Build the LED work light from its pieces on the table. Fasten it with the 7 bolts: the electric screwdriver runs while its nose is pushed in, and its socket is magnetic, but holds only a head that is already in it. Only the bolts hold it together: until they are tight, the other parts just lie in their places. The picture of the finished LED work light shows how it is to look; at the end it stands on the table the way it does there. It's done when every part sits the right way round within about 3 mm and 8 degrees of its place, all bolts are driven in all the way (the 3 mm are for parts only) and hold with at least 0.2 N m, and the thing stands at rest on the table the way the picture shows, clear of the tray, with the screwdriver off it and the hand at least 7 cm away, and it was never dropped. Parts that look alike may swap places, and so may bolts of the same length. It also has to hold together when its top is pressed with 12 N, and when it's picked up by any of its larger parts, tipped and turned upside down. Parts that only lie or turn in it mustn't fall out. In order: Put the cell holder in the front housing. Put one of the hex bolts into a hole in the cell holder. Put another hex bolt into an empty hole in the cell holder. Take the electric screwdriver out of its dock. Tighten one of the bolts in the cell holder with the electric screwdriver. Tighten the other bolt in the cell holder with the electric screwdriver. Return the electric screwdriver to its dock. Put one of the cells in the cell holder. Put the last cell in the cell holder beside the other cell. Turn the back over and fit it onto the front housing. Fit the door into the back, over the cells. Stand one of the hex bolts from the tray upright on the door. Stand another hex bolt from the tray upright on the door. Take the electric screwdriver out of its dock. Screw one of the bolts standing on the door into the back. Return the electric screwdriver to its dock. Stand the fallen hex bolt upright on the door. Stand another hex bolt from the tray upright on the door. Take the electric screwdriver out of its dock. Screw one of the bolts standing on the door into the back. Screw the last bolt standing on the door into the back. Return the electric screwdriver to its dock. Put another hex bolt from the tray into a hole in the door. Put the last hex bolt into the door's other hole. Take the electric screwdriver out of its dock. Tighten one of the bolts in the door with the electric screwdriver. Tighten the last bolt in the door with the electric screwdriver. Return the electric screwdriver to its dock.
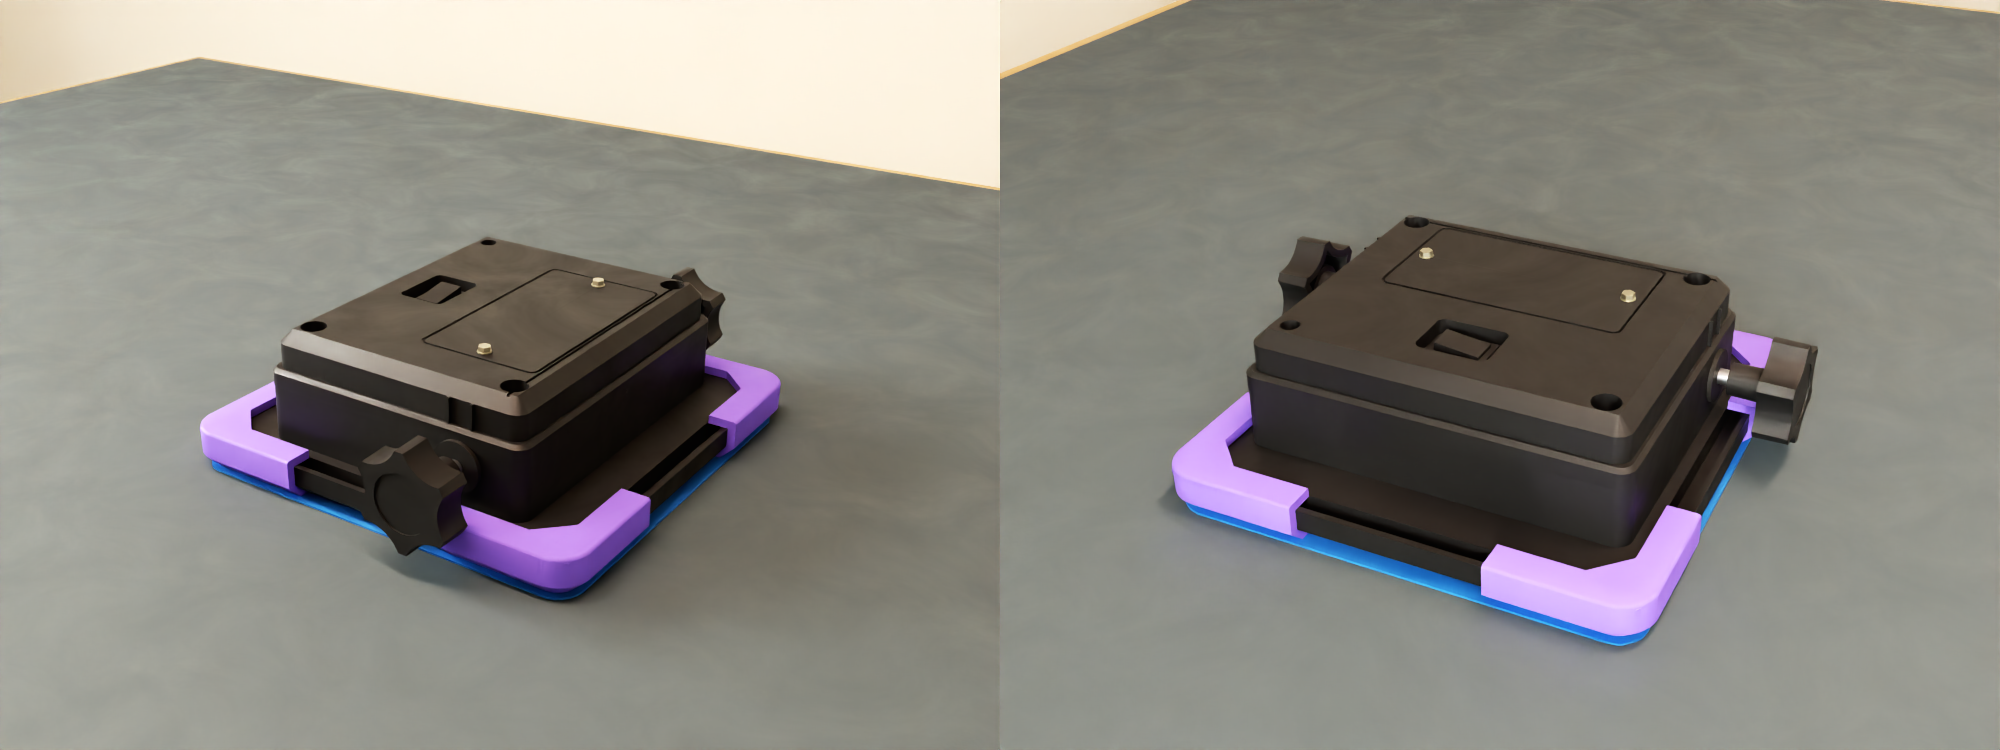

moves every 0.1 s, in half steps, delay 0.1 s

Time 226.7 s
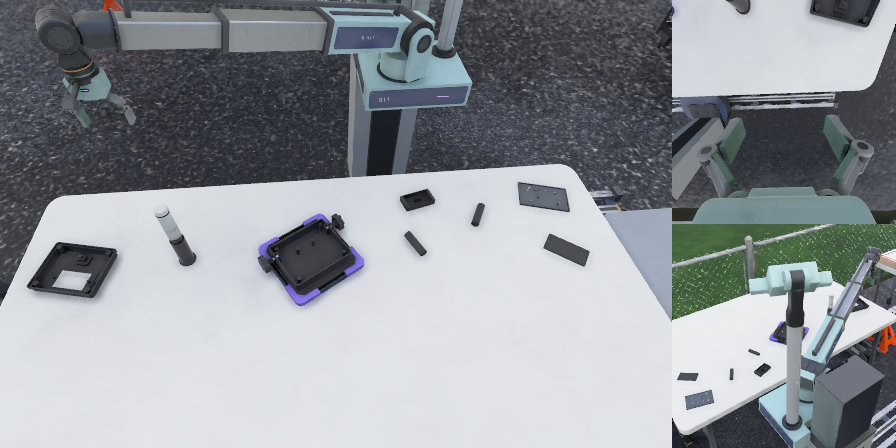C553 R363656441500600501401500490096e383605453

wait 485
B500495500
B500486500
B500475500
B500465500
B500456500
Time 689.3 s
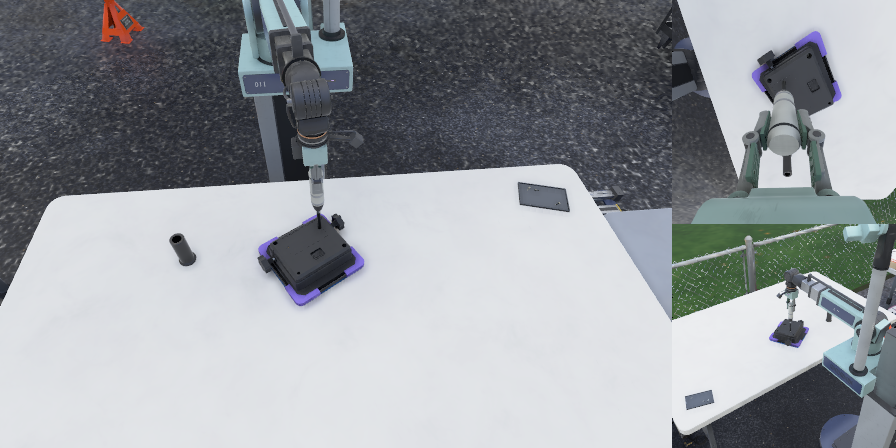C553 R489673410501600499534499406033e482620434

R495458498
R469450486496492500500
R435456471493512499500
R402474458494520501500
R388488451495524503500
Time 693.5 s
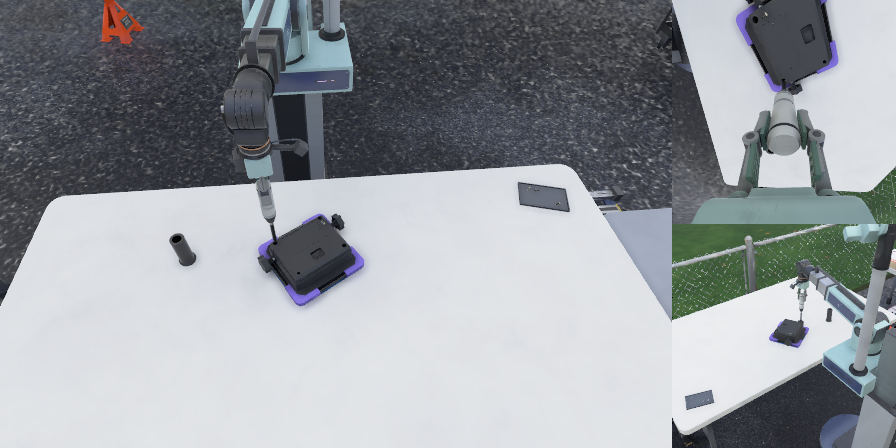C553 R460671398500600499525499403033e459617423

R498528501
R498528501
R500518500
hold
hold
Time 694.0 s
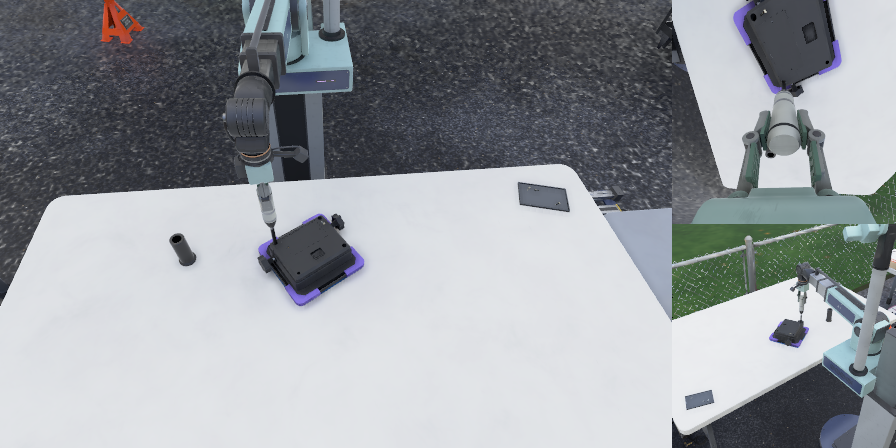C553 R460675398500600499525499403033e459621423

hold
hold
hold
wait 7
R500500500
R500510500
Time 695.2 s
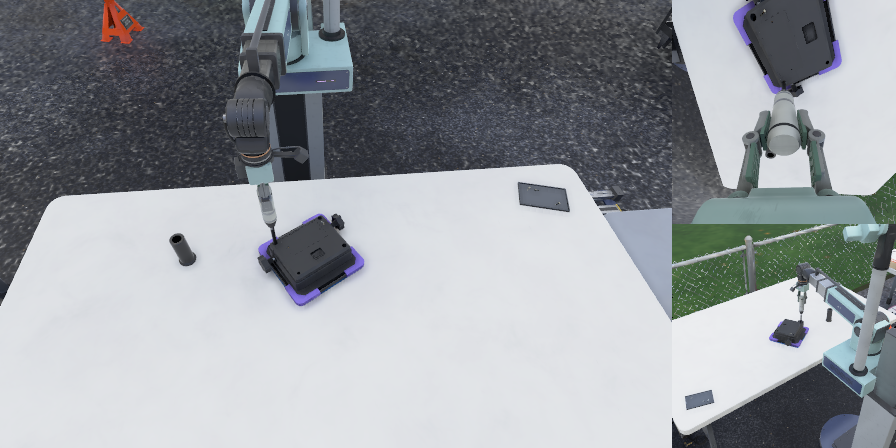C553 R460675398500600499525499403033e459621423

R500518500
R500520500
hold
hold
hold
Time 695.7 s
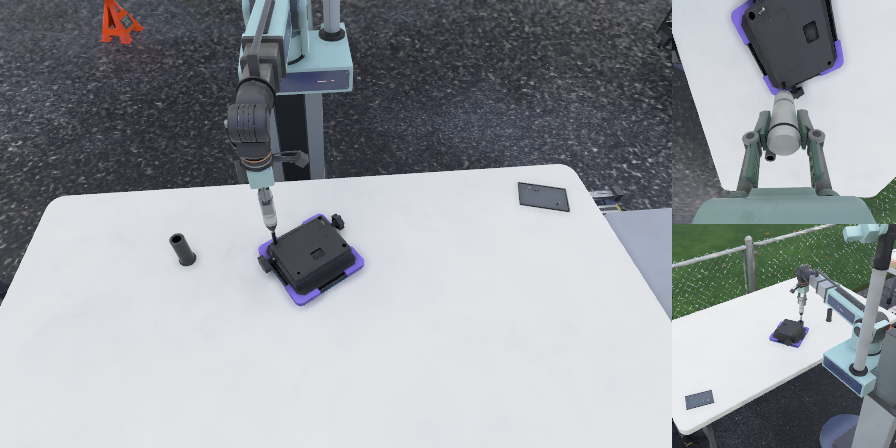C553 R460679398500600499525499403033e459624423

hold
hold
hold
hold
hold
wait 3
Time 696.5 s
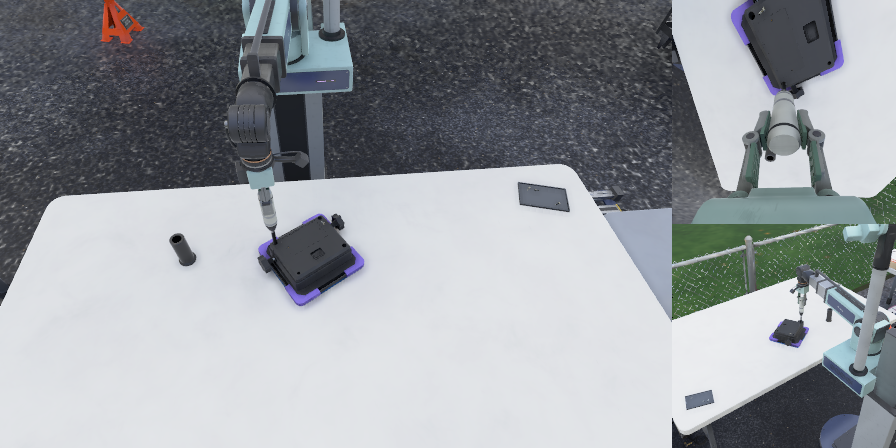C553 R460679398500600499525499403033e459624423

hold
R502502499
R501506497502500499500
R501506497
hold
R500500500500500500500
hold
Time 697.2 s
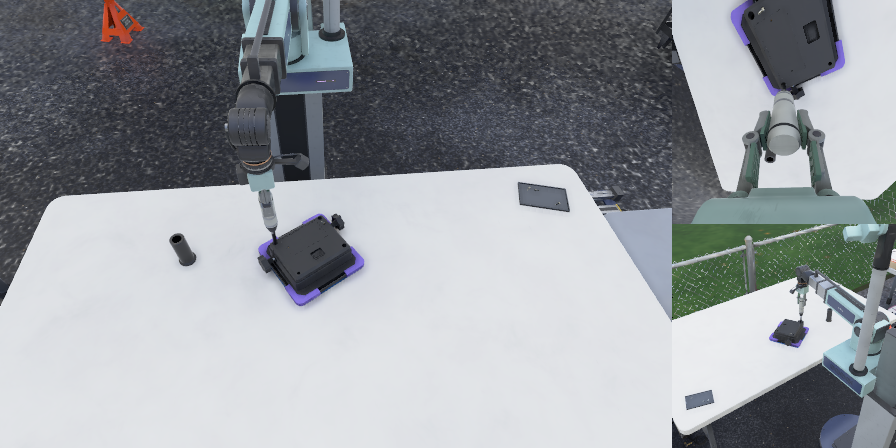C553 R460680397500600500525500403033e459625422

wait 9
R500500500
R501502502
R501504502
R501504502
hold
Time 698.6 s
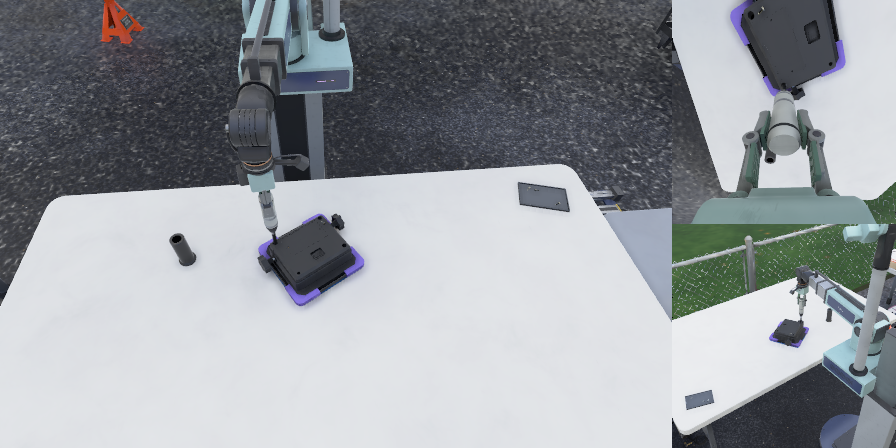C553 R460681398500600500525500403033e459626422

R498500501
R500500500
hold
R500502500
hold
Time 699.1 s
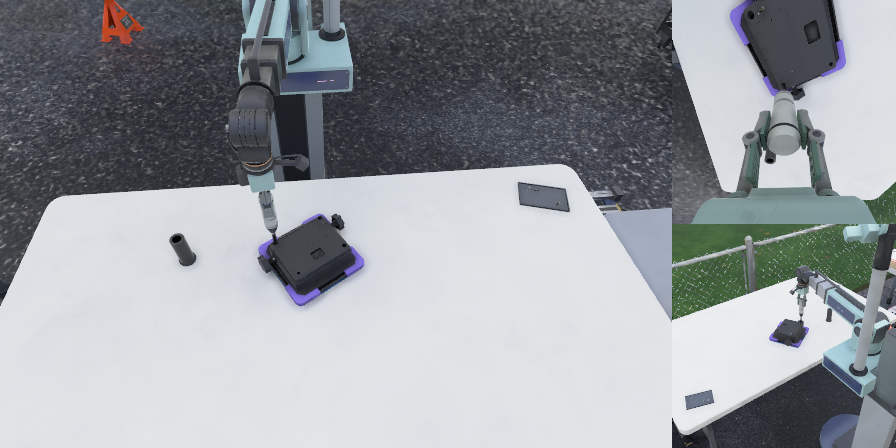C553 R460681398500600500525500403033e459626422

hold
hold
hold
hold
R500504500
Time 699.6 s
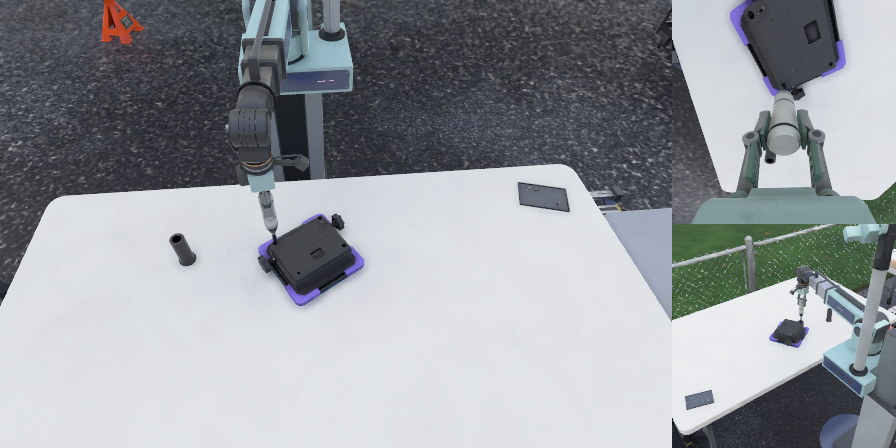C553 R460681398500600500525500403033e459626422

hold
hold
hold
hold
hold
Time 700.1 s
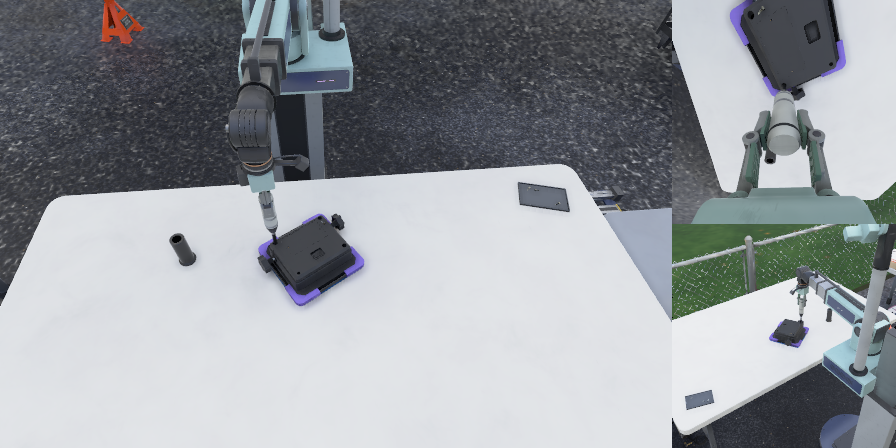C553 R460681398500600500525500403033e459626422

R500504500
hold
hold
hold
R499504498
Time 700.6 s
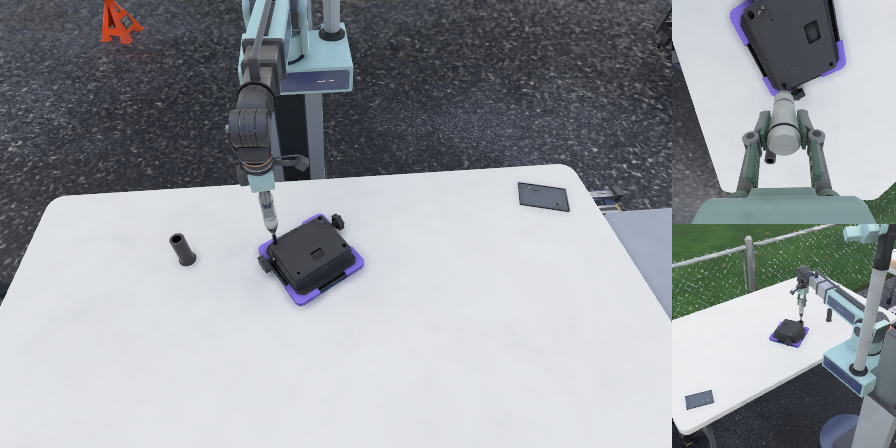C553 R460681398500600500525500403033e459626422

hold
R499506498
R500506500
hold
hold
R500504500500500500490
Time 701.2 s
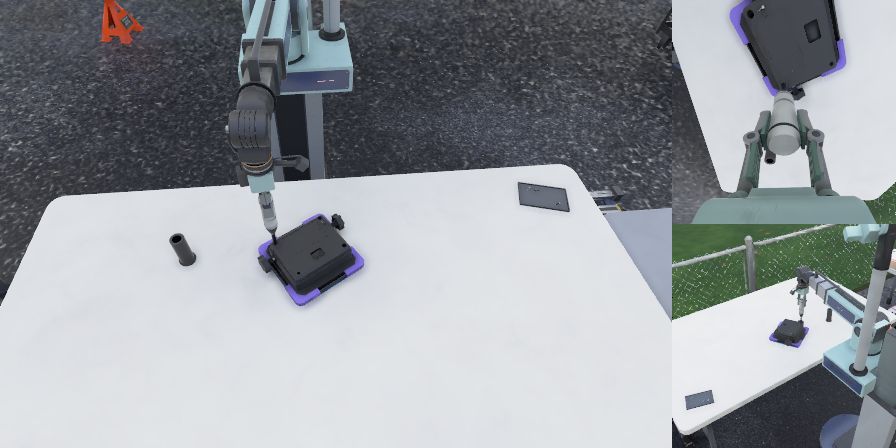C553 R460681398500600500525500403033e459626422

R500504500500500500490
R500504500500500500490
R500504500500500500490
hold
hold
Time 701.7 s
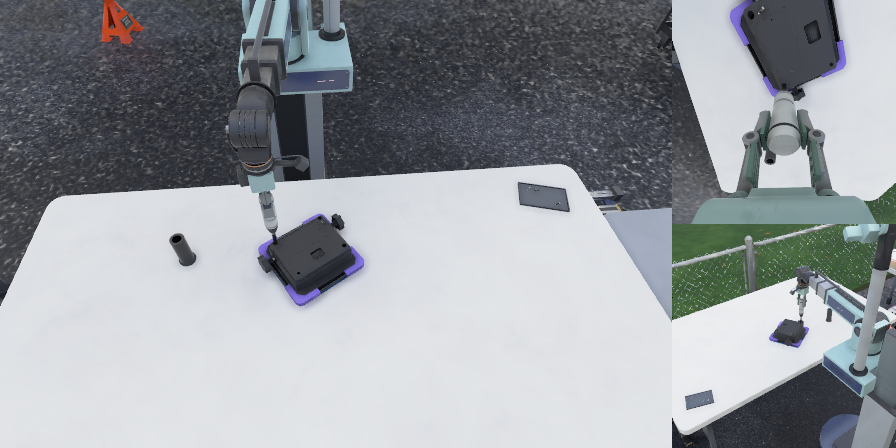C553 R460681398500600500525500403033e459626422

hold
hold
hold
hold
hold
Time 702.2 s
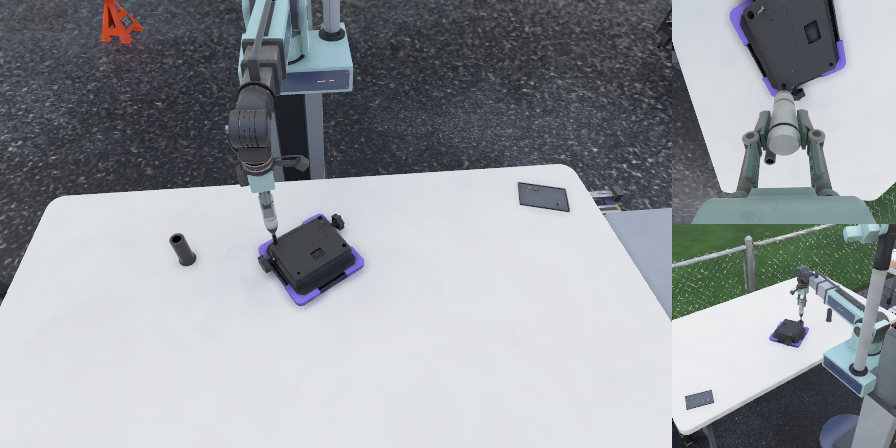C553 R460681398500600500525500403033e459626423

hold
hold
hold
hold
hold
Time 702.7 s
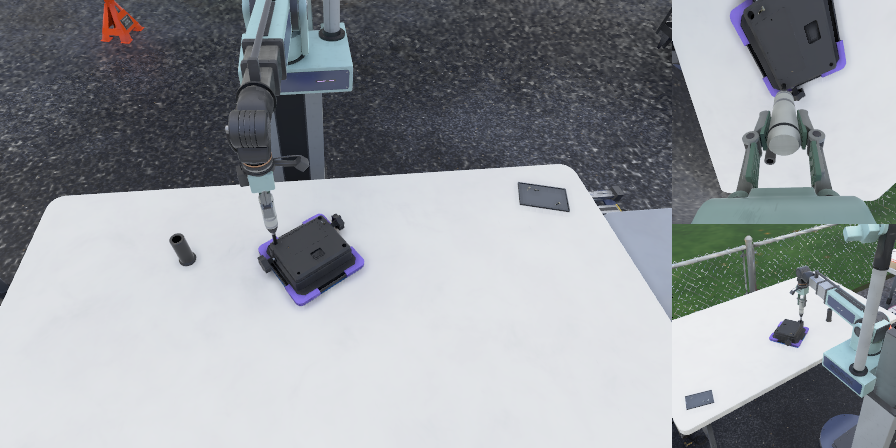C553 R460681398500600500525500403033e459626422

hold
hold
hold
hold
hold
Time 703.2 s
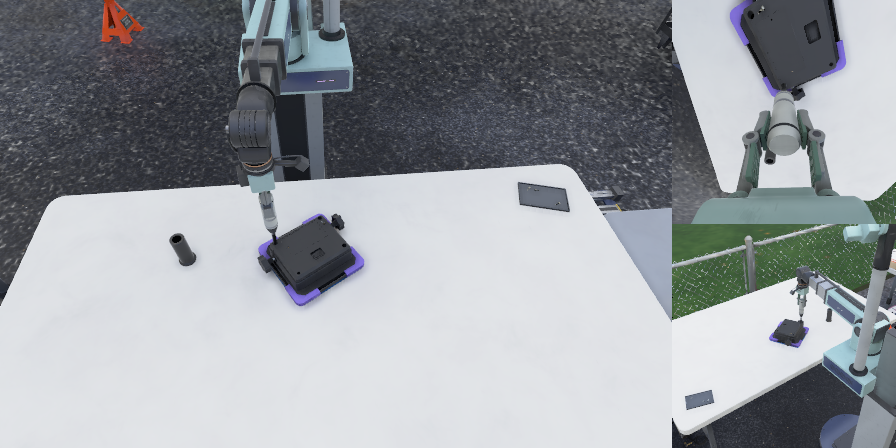C553 R460681398500600500525500403033e459626422

hold
hold
R500506500
hold
hold
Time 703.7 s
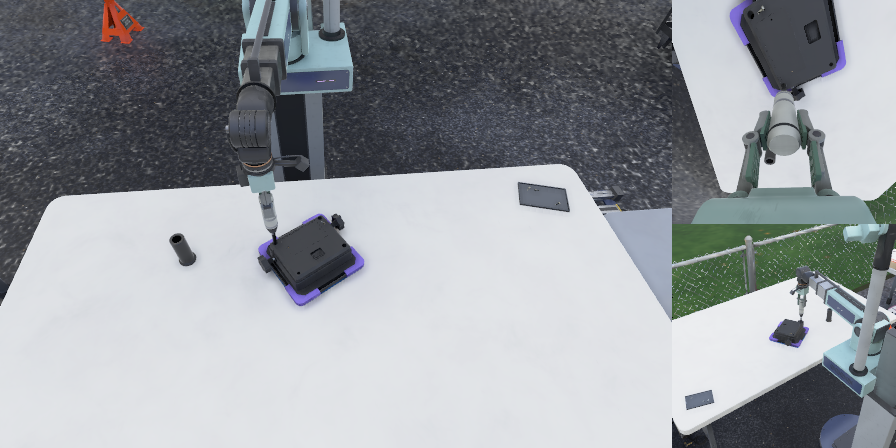C553 R460681398500600500525500403033e459626422

hold
hold
hold
hold
hold
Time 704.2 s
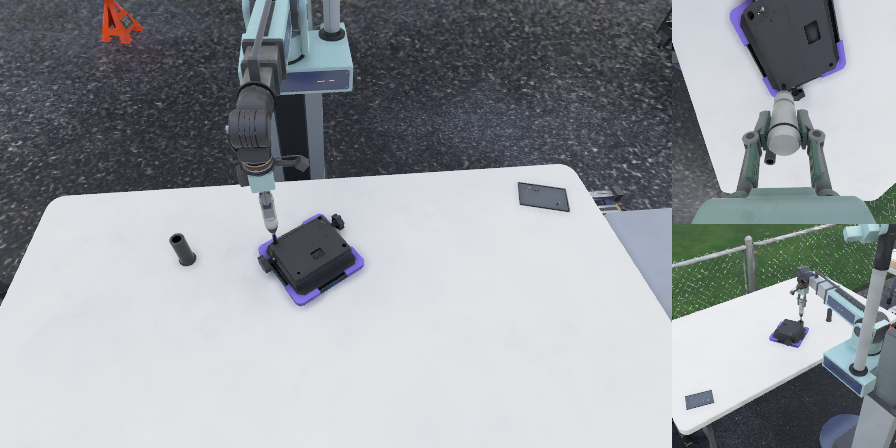C553 R460681398500600500525500403033e459626423

hold
hold
hold
hold
R500500500
